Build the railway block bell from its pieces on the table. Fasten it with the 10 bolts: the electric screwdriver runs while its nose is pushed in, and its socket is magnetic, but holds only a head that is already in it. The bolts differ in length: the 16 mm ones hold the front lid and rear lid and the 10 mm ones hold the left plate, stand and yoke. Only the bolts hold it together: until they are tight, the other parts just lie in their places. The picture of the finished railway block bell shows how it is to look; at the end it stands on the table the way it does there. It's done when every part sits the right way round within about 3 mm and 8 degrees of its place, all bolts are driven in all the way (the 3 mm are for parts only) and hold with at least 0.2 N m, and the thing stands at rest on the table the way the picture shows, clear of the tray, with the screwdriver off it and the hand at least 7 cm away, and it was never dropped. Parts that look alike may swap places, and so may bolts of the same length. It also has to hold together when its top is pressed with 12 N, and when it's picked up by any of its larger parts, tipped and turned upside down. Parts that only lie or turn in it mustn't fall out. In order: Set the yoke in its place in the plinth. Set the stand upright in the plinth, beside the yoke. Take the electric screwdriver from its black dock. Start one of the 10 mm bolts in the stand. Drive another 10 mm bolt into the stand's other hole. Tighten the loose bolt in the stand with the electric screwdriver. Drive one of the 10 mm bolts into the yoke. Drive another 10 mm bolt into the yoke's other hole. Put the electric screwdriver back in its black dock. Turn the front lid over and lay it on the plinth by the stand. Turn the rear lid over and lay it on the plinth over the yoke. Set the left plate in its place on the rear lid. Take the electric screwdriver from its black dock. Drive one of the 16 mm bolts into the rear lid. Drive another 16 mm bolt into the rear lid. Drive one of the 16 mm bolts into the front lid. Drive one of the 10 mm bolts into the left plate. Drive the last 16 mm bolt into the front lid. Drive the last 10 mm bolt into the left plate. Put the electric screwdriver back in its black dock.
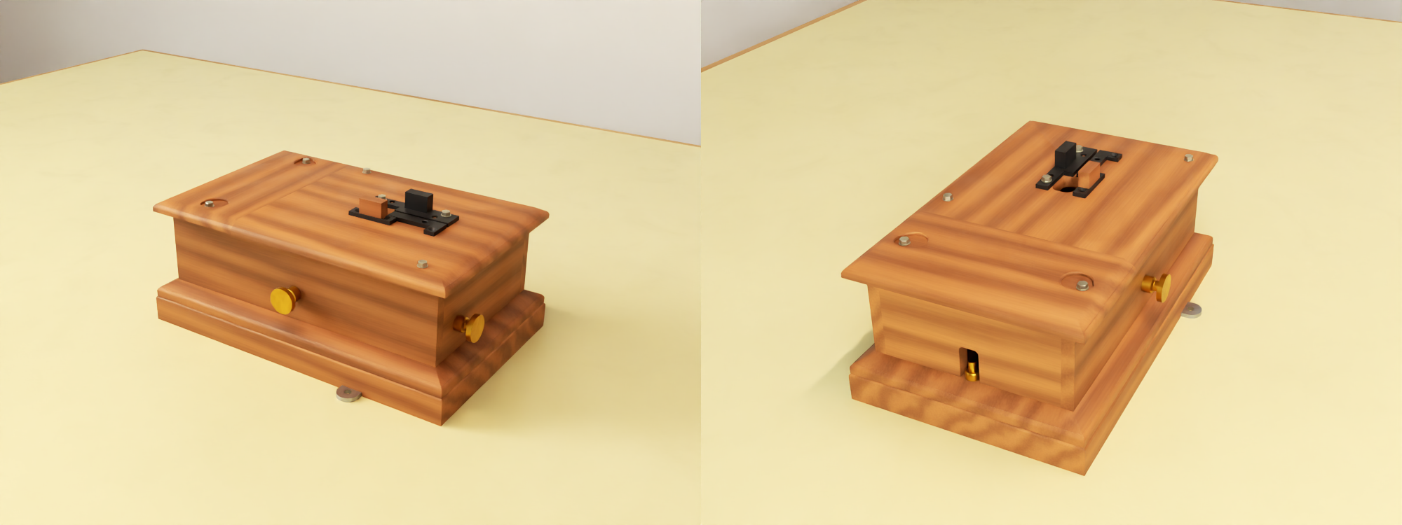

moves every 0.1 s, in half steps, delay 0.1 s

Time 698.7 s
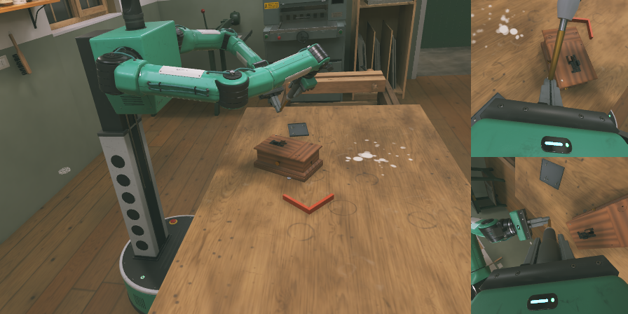C529 R544629600469574559535567434035e485592513 L532659624531574441412500453001e476596738

L498500497502500499511
hold
hold
hold
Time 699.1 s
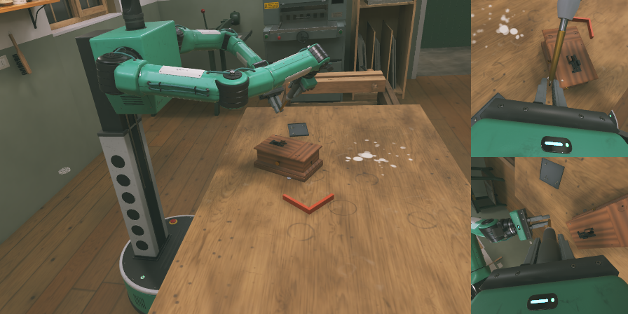C529 R544629600468574559535567434035e485592514 L532659623532575441412500453012e476596738

hold
hold
hold
hold
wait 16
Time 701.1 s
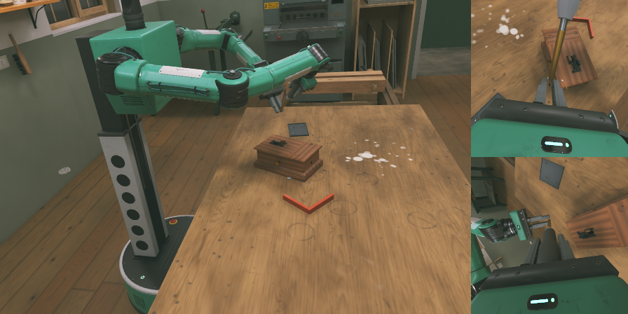C529 R544629600468574559535567434035e485592514 L532659623532575441412500453012e476596738

hold
hold
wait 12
R498494497
R498492494
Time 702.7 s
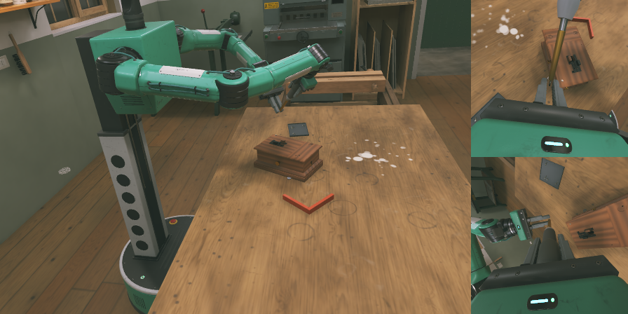C529 R544629600468574559535567434035e485592514 L532659623532575441412500453012e476596738

R500488490
R501484484 L496496501
R499482474493500497500 L495494503
R493486461484500491500 L493488507
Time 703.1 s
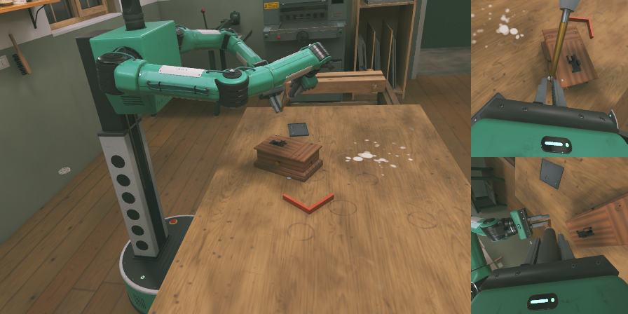C529 R545627598469575559535567434036e485591513 L532659624532575441412500453012e476596738

R479492446474500484500 L491486511500504497500
R466502431463500479500 L491486519504510492500
R456510419454500476500 L497494524511518485500
R449516413447500473500 L504504527517528476503
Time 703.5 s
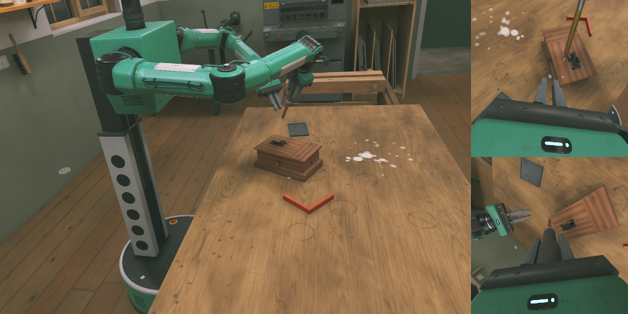C529 R540627587479589541542546422036e483584504 L531657627532575441410505457012e474595740

R452518417450500474500 L511518526524536468500
R458520427457500477500 L516526526528544463495
R470524443467500484500 L517530525531548461500
R479524463478500489500 L519532523531550461500
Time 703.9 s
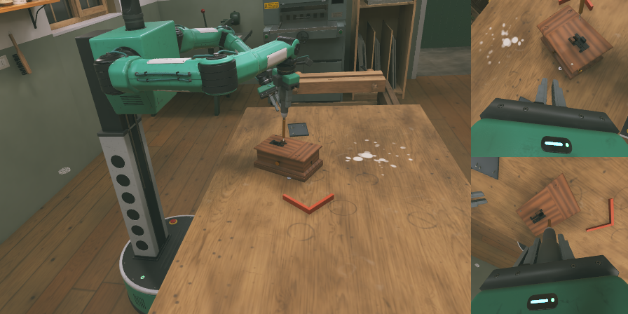C529 R531632571496600508547509412036e478574492 L534661633534577445406532487010e473593741

R488520479488500494500 L519534523531552461500e513494491
R493514490 L520534522531552461500
R495508493 L522530524534552462500
L519530528534550464503
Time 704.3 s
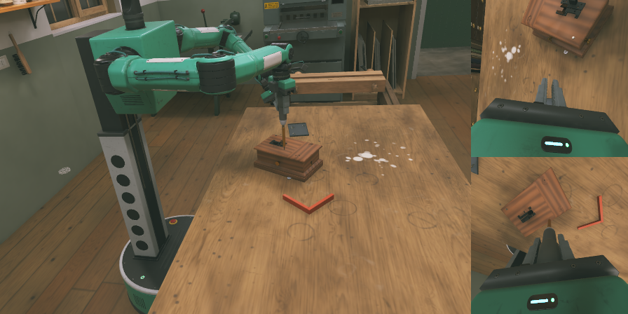C529 R530637567500600501547500412036e477573490 L539669638536579450422555529010e474592741

L518528526535552466500
L516530526535552466500
R497496500 L516530523535552466496
L518532526536552468500e518492487
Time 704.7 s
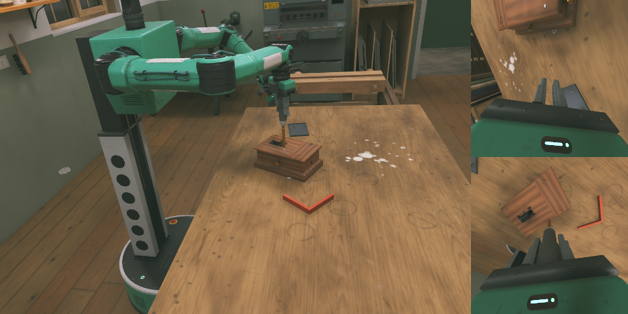C529 R529637567500600501547501412036e476573490 L543675643539581456455558567011e476592739

L517530525535554470500
L519530521535554470500
L518534519537554472500
L518534522537554472500
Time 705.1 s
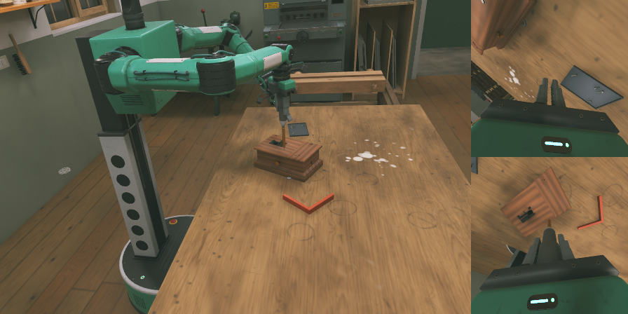C529 R529637567500600501547501412036e477573490 L547683648541583461498544590009e479591737

L518532526538554474503
L518532526536552475503
L517534525533548477497e526494477
L514538520529540482500
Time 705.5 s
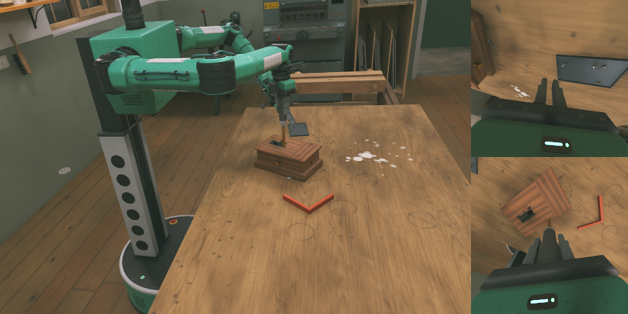C529 R529637567500600501547501412036e477573490 L552690654542584467539516591007e482590734

L509536513521528488500
L500534507513516494500
L497526502507508495500
L497518500
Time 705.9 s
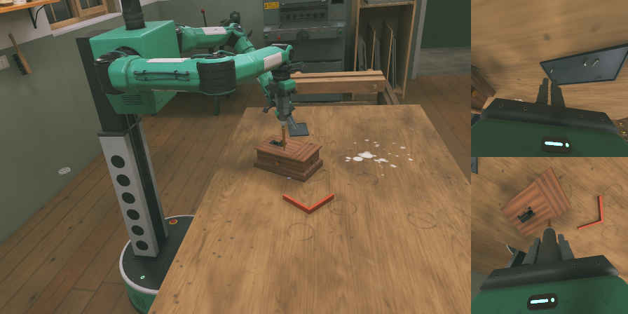C529 R530637567500600501547501412036e477573490 L553698656543585470556501583007e486591730

L499508498
L496502498
hold
hold
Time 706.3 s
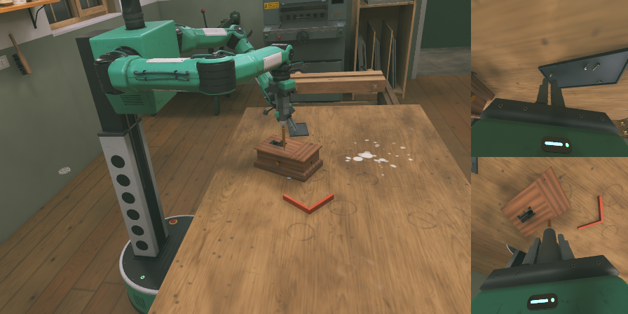C529 R529637567500600501547501412036e477573490 L553700656544585470557500582007e486593730

hold
hold
hold
hold
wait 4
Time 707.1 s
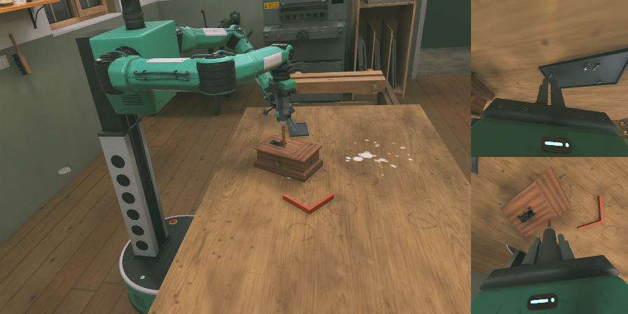C529 R529637567500600501547501412036e477573490 L553700656544585470556500583007e486593730

hold
hold
hold
hold
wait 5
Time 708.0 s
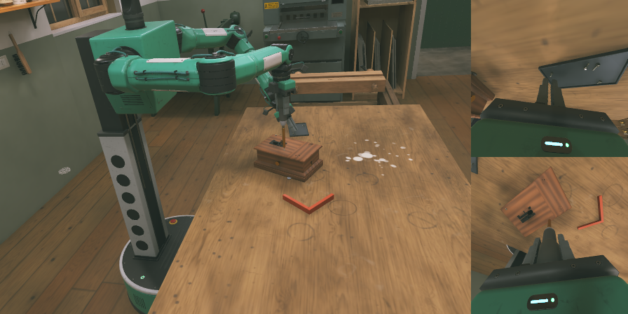C529 R529637567500600501547501412035e477573490 L553700656544585470556500583007e486593730

hold
hold
hold
hold
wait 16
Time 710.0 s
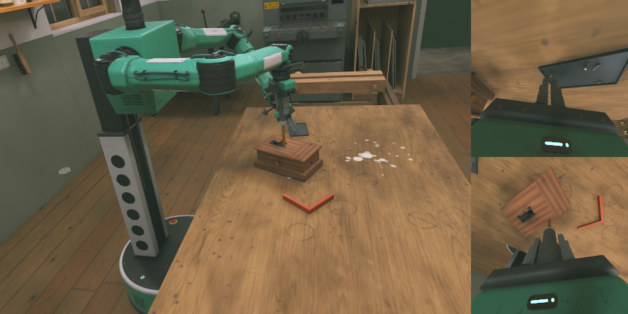C529 R529637567500600501547501412035e477573490 L553700656544585470556500583007e486593730

hold
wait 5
R497500500
R497502500
R497504500
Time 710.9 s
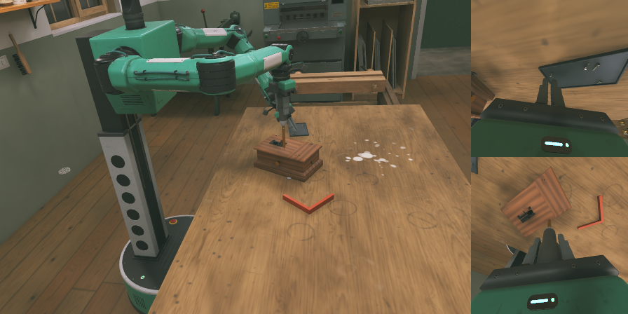C529 R530637567500600501547501412035e477573490 L553700656544585470556500583007e486593730

R499504498
R497506500
R497506500
R497504500
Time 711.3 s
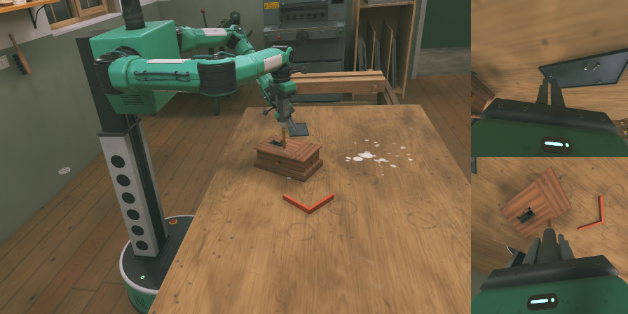C529 R530639567500600501547501412035e477574490 L553700656544585470556500583007e486593730

R499502498
R497502500
R497502500
R496504498
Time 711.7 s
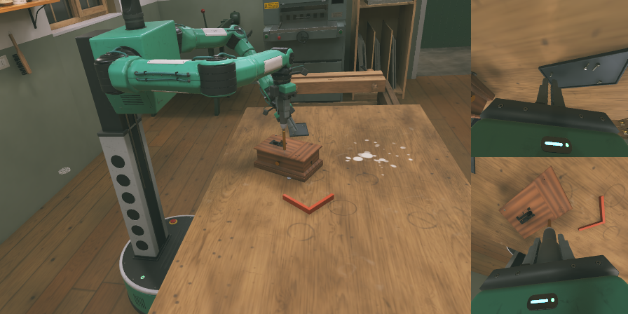C529 R530640567500600501547501412035e477575490 L553700656544585470556500583007e486593730

R498496497
hold
hold
hold
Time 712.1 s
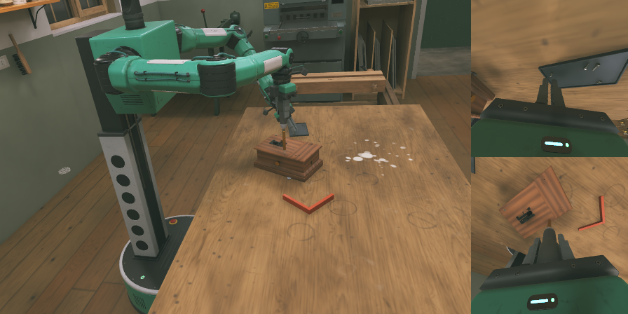C529 R530640567500600501547501412035e477575490 L553700656544585470556500583007e486593730

hold
hold
R497496500
hold
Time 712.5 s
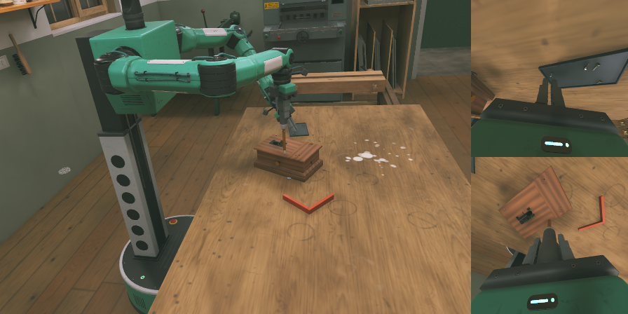C529 R530640567500600501547501412035e477575490 L553700656544585470556500583007e486593730

hold
hold
hold
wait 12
R498498497
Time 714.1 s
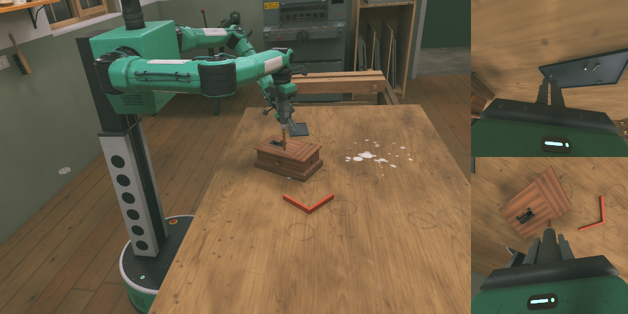C529 R530640567500600501547501412035e477575490 L553700656544585470556500583007e486593730

hold
R498500497
hold
R498496497
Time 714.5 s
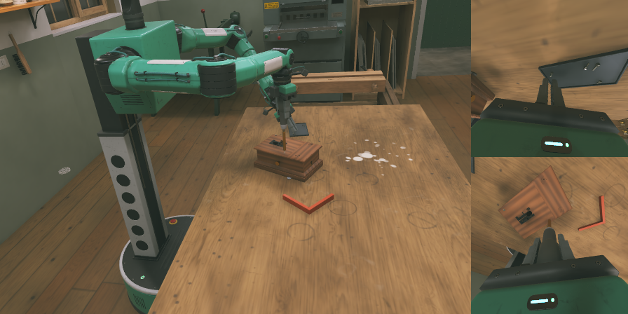C529 R530641567500600501547501412035e477575490 L553700656544585470556500583007e486593730

hold
R496496498
R496498501
hold
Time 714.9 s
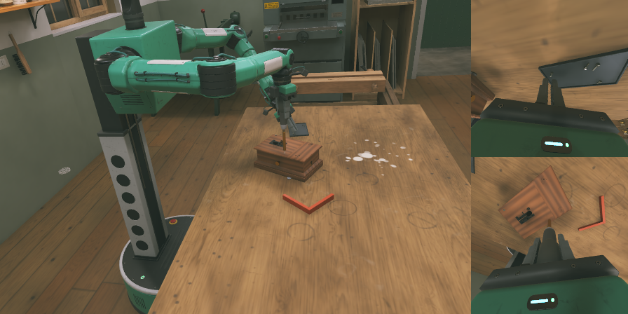C529 R530641567500600501547501412035e477575490 L553700656544585470556500583007e486593730

R498498501
hold
hold
hold
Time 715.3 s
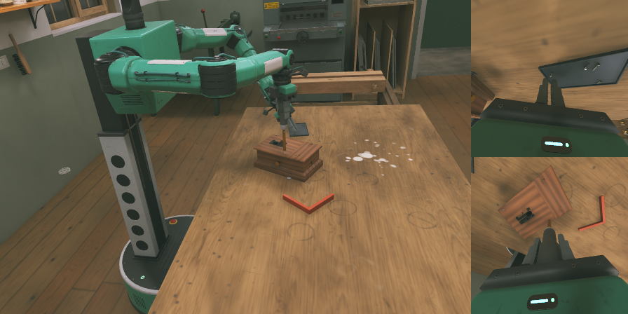C529 R530641567500600500547500412035e477576490 L553700656544585470556500583007e486593730

Re501524502
hold
hold
hold
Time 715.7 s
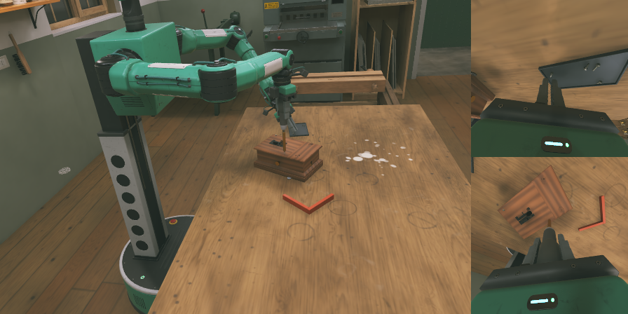C529 R530641567500600500547500412035e477579490 L553700656544585470557500582007e486594730

hold
hold
hold
hold
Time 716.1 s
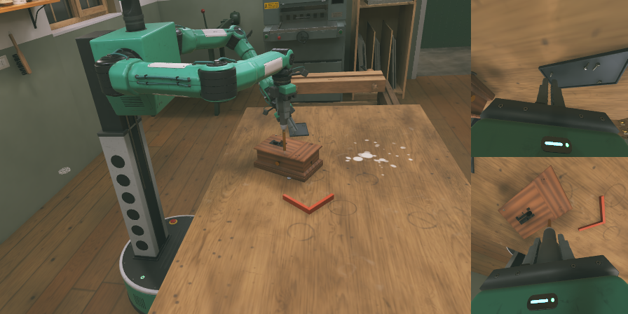C529 R530641567500600500547500412035e477578490 L553700656544585470556500583007e486593730

hold
R497498500
R497502500
R499504498
R498504497
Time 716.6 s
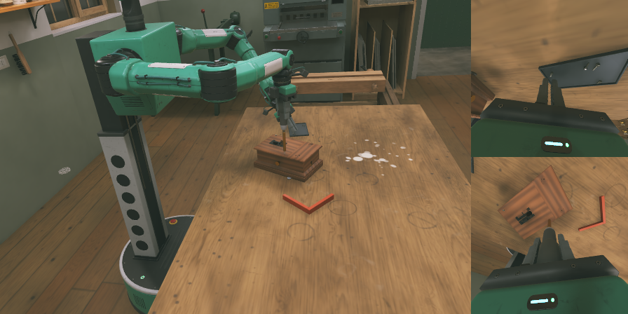C529 R530642567500600500547500412035e477579490 L553700656544585470556500583007e486593730

R496502498
R496500498
hold
hold
hold
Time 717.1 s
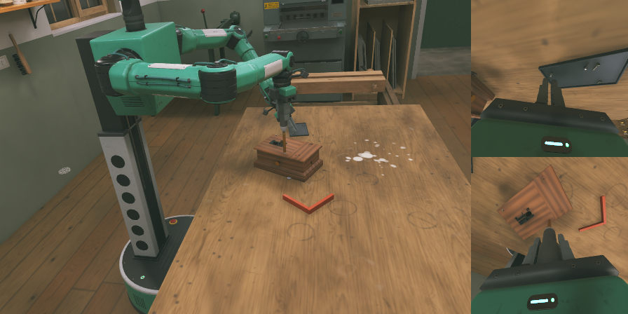C529 R530643567500600501547501412035e477579490 L553700656544585470556500583007e486593730

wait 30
R499498498 L497500500
R499500498 L497504500500502500500
R497502500 L499508498
R496506498499500498500 L499510498
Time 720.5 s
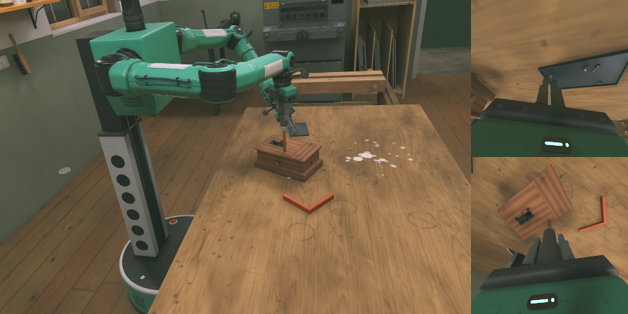C529 R530643567500600501547501412035e477579490 L553701657543585470557500582007e486594730

R498510497 L498510497
R498510497 L499506498
R498510497 L497502500
R496508498 L494500502
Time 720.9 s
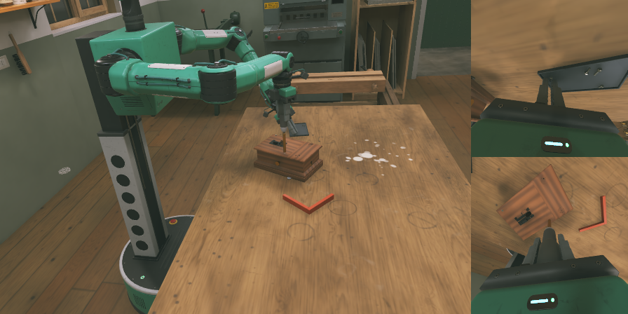C529 R530644567500600500547500412035e477580490 L553703657543585470557500582007e487595729

L492498503
R497506500 L491496504
L491496504
R498508497 L491498504501500502500
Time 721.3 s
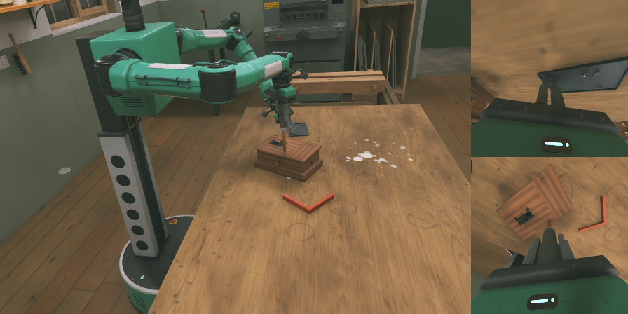C529 R530644567500600500547500412035e477580490 L552703657543585470557500582007e486595730

L492500503506500508500
L494500502510500515500
L497498500517500520497
L497500500518500522500e534482464
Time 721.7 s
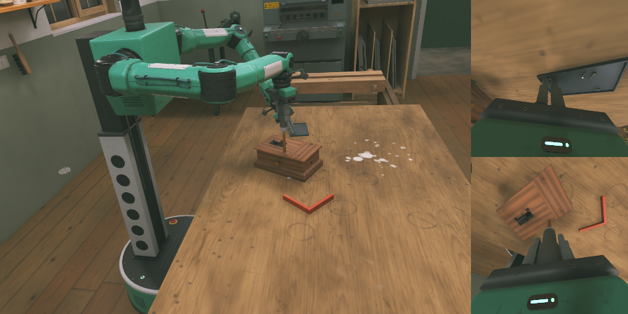C529 R530644567500600500547500412035e477580490 L551703658537589474557500582007e488592728

L499500498517500525500
L494504499516500526508
L497504500517500525500
R498508497 L497504500517500525500e525510466
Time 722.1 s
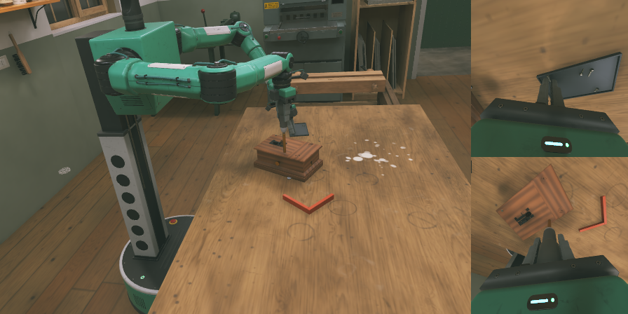C529 R530644567500600500547500412035e477580490 L551703659521597485557500582006e495588721

L496506501517500525500e520522469
L496506501516500523500
R499506498 L496506501513500518500
R499508498 L496506501509500513500
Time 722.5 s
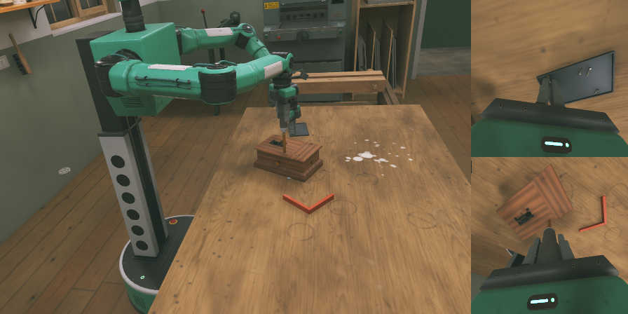C529 R530644567500600500547500412035e477580490 L551704659504600496557500582006e499590715

hold
L496506501504500502500
L496506501503500500494
hold
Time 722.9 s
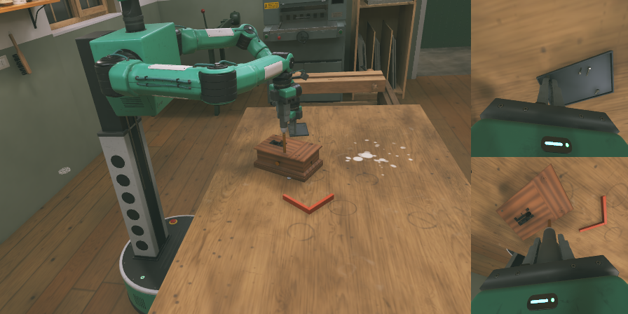C529 R530644567500600500547500412035e477580491 L551704659500600500557500582003e501591712

hold
R499508498 L498506501
hold
L498506501499500498500
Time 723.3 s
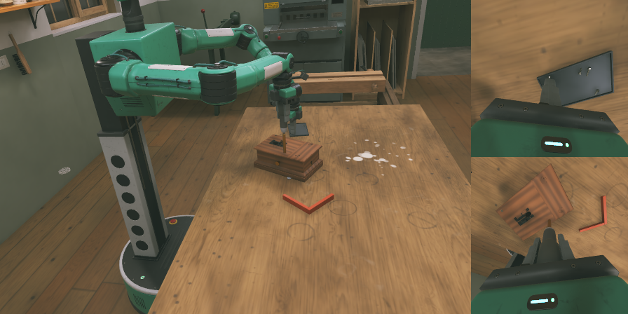C529 R530644567500600500547500412035e477580491 L551704659500600500557500582000e501591711

R498506497
hold
R499506498
hold
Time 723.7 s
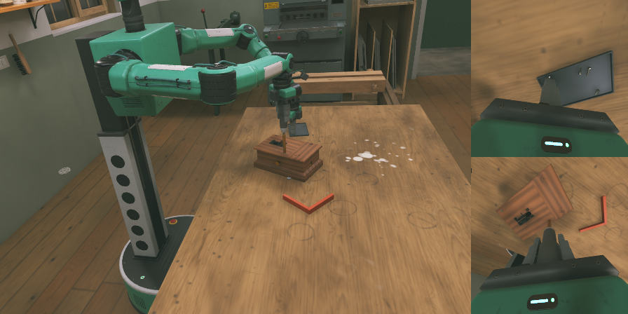C529 R530644567500600500547500412035e477580490 L551704659500600500558500582000e501591712

R497508500
hold
R496508498
hold
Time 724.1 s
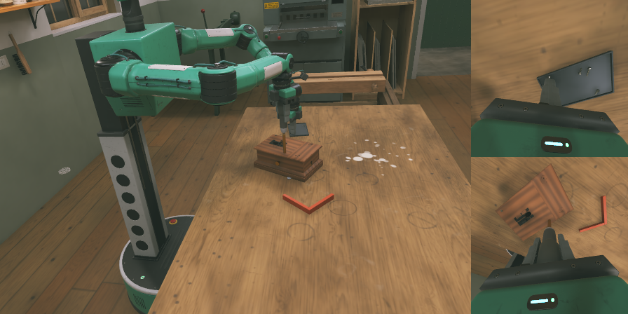C529 R530645567500600500547500412035e477580491 L551704659500600500558500582000e501591712

hold
hold
R498508497
hold
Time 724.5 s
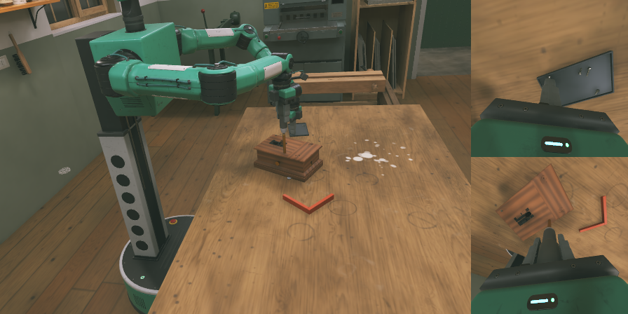C529 R530645567500600500547500412035e477581490 L551704659500600500558500582000e501591712

hold
hold
hold
hold
